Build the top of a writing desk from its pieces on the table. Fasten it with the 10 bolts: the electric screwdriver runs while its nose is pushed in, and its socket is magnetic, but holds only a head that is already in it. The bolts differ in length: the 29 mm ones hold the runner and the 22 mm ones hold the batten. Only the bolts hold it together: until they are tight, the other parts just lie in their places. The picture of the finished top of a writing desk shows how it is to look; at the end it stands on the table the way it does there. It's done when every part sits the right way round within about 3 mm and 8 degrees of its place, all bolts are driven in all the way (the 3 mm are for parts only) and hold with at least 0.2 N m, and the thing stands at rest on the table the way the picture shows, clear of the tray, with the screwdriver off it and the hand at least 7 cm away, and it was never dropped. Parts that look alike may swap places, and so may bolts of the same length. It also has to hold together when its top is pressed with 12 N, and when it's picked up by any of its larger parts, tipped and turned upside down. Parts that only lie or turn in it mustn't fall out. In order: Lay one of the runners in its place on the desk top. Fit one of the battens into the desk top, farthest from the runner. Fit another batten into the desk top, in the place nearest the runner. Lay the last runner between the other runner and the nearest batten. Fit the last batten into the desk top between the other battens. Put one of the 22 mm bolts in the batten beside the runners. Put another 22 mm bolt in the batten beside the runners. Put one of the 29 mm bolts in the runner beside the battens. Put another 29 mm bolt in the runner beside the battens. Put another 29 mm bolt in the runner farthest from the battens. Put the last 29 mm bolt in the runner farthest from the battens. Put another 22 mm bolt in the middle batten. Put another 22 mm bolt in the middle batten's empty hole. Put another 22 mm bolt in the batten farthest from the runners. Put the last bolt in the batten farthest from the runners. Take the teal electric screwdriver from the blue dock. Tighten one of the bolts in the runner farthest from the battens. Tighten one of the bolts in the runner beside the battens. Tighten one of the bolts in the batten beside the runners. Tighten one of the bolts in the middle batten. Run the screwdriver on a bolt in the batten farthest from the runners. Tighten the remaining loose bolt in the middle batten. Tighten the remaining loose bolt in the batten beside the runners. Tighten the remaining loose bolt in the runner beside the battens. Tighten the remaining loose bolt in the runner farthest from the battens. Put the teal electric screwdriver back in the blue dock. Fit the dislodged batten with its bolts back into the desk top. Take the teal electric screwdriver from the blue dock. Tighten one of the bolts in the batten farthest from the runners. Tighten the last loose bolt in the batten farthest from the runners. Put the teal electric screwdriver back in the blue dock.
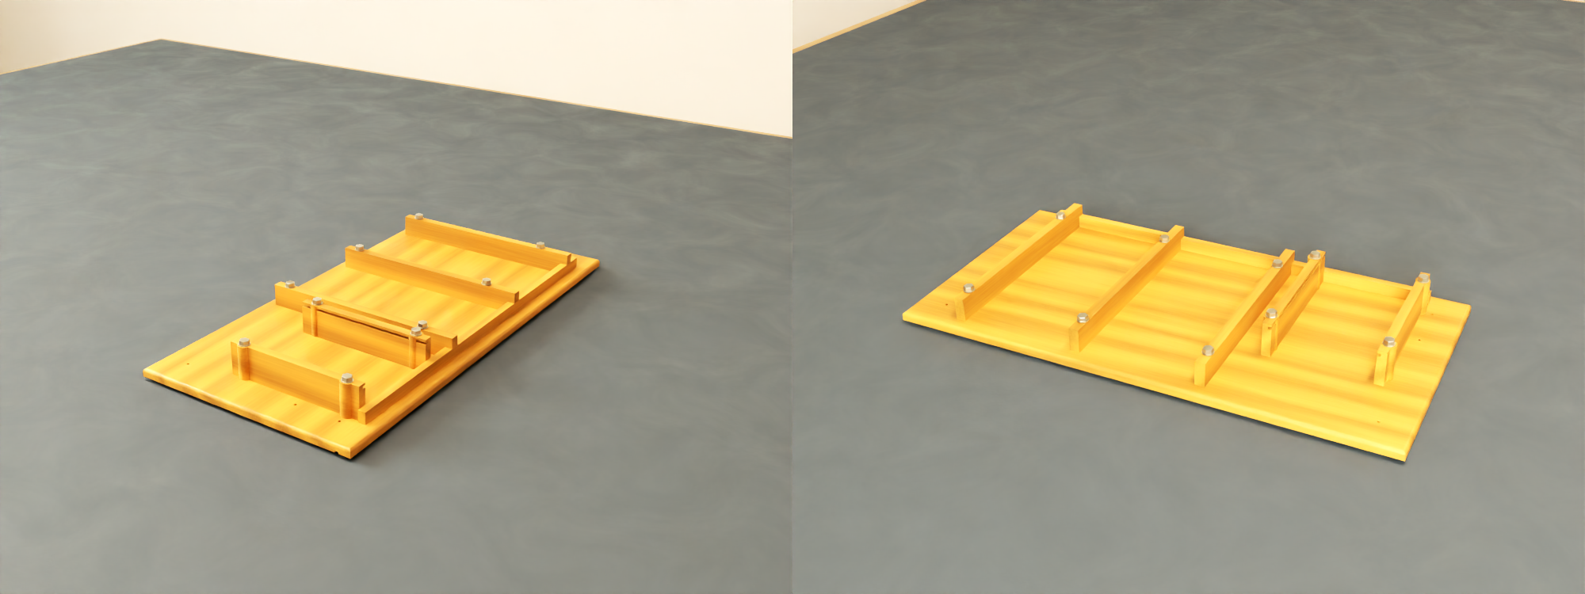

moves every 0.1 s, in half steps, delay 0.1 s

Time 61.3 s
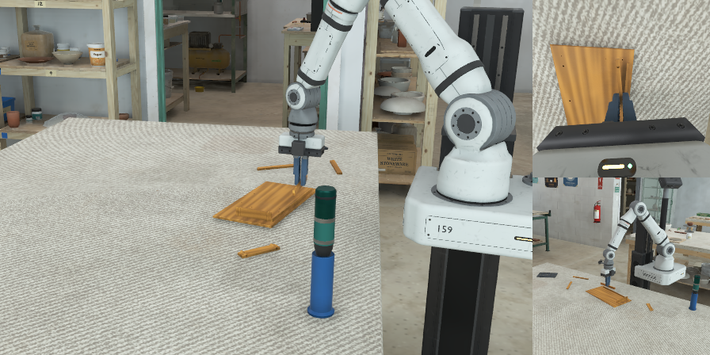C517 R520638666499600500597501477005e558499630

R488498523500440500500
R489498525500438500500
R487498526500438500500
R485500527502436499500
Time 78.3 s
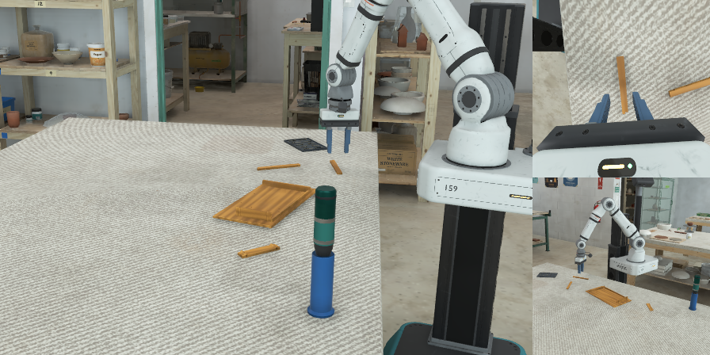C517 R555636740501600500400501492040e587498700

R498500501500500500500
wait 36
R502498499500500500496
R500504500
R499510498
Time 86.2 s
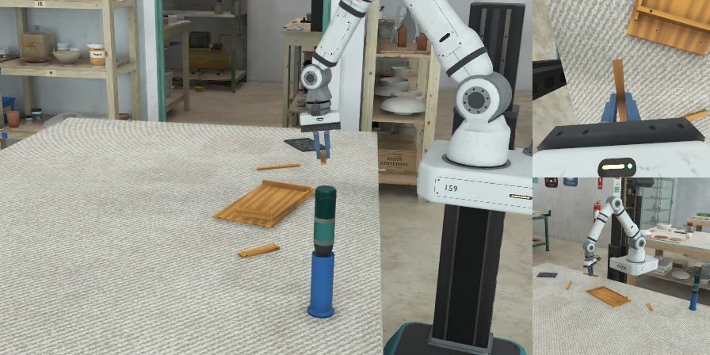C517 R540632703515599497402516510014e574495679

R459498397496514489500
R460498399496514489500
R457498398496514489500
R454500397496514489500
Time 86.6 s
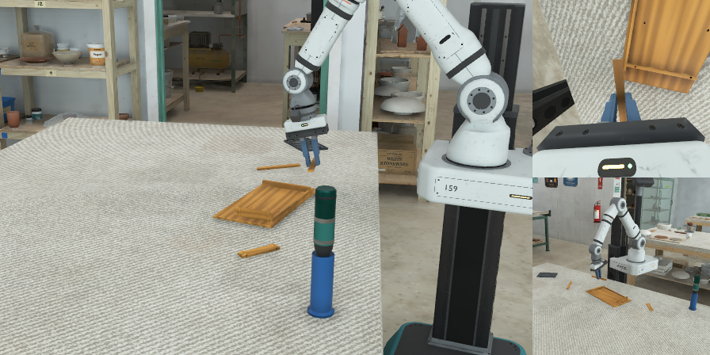C517 R532631684522597494404523518014e569497671

R452504396496514489500
R452508396496514489500
R452510396496514489500
R455512399496514489500
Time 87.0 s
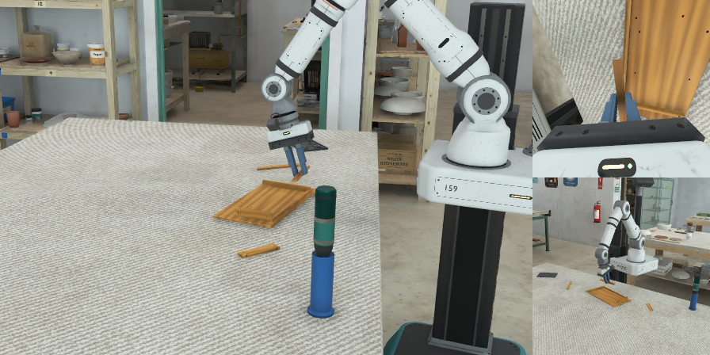C517 R523631662530595490409532527014e561501660

R460516408496514489500
R468522426497512490500
R476528445497508495500
R486526467498506497500
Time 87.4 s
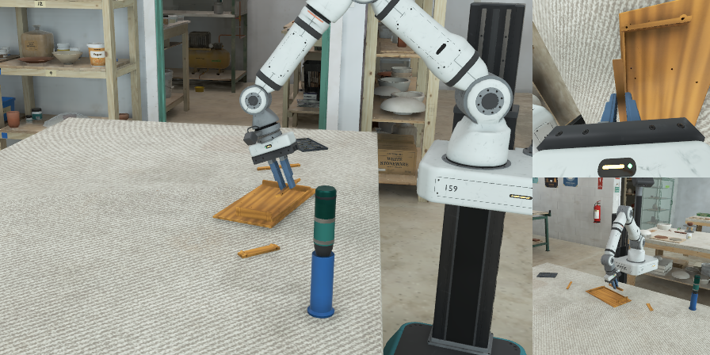C517 R514635641537592485416540536014e551511650

R492520482
R496514493
R500508500
R503504501
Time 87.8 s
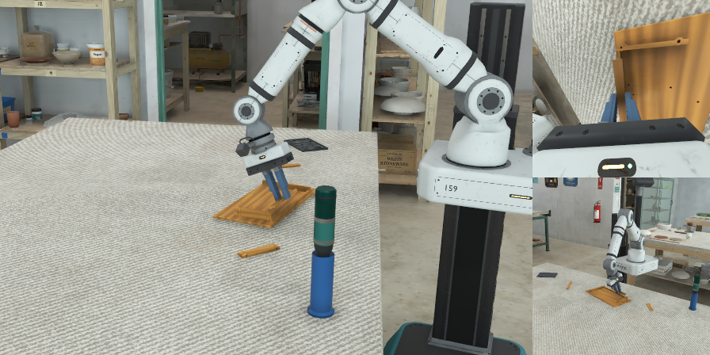C517 R512639637538591484417541537014e549514649

hold
hold
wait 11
R500502500
R499504503
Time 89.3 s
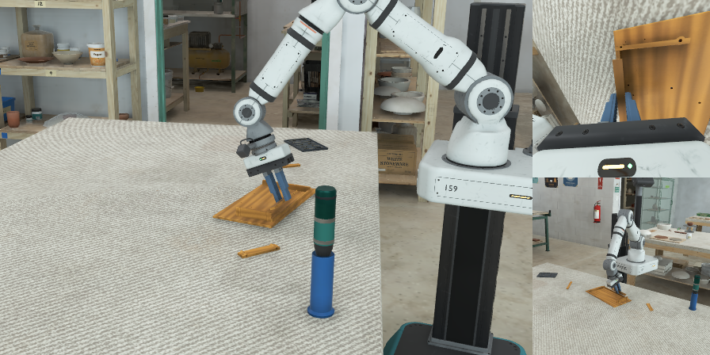C517 R513639637538591483417541537014e549514649

R500508504
R500512504
R501514502
R501510502
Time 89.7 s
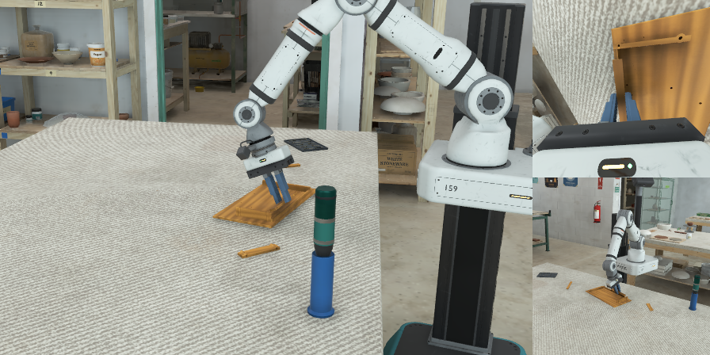C517 R513642638538591483417541537014e548515649

R503506501
R503502501500500500513
hold
hold
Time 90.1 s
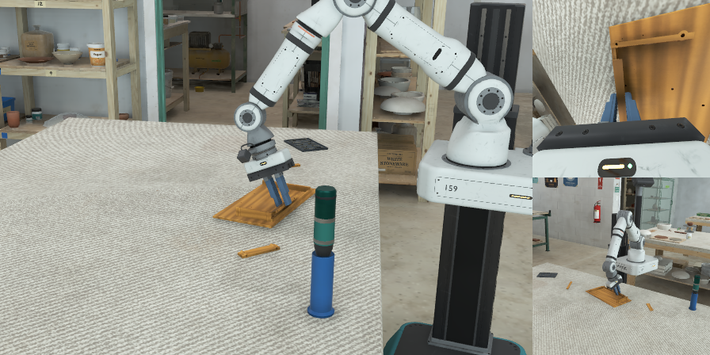C517 R513643638538591483417541537014e547516649

hold
hold
R501500497
R503500496
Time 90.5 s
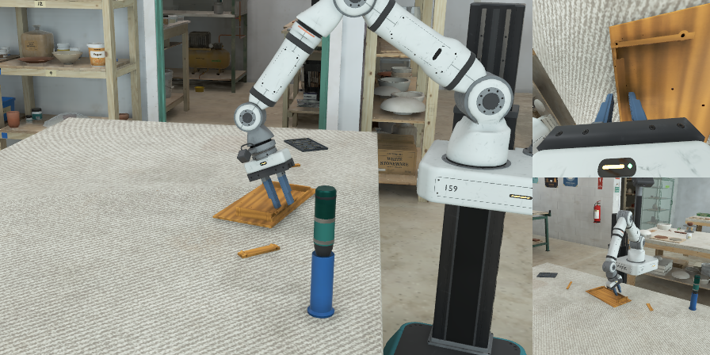C517 R513643638538591483417541537027e548516649

hold
R503498501
hold
R500496500500500500507
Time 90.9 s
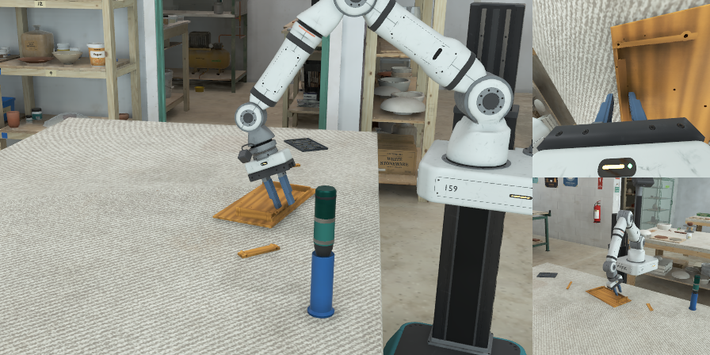C517 R514643638538591483417541537027e548515649

R500498500503500505500
R501500502505500513500
R501504502510500522500
R503506501514500529500
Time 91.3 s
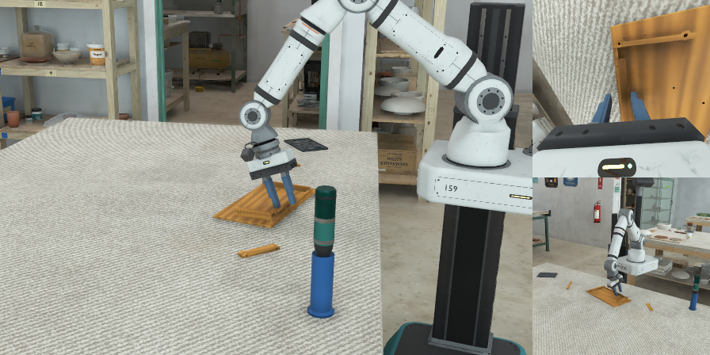C517 R514643638532594486414535538034e549513649

R502504499517500534500
R502504499515500535500
R502502499512500530500
R502500499510500522500
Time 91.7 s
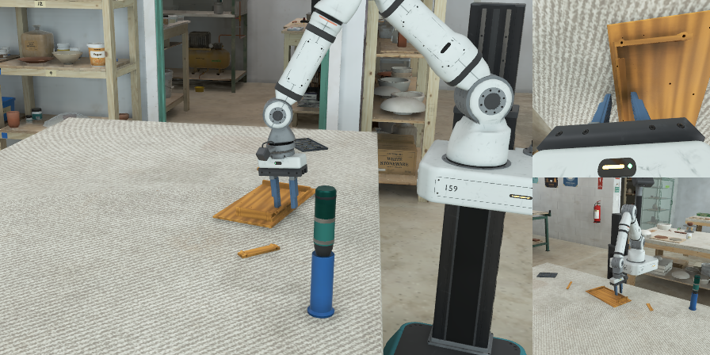C517 R514645638508600496409509541034e556506645

R499498498507500512500
hold
R500500500
hold
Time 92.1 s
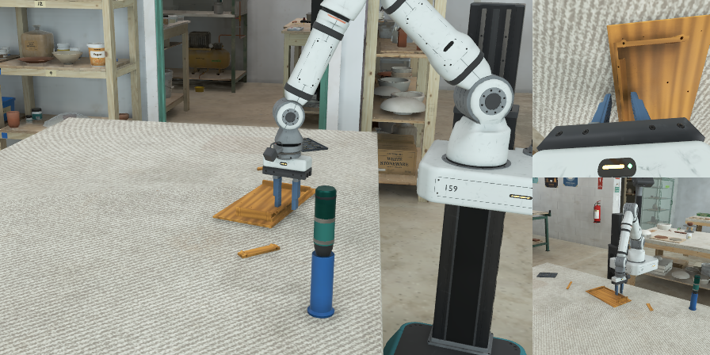C517 R514645638501600500409501541034e558503643

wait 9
R500500500500500500492
hold
R499502498
hold
hold
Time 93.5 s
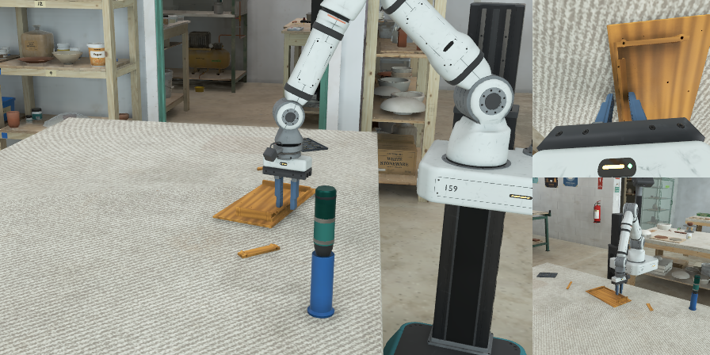C517 R513645638501600500409501541026e558503643

R501500502
R501502502
R498504501
R498504501
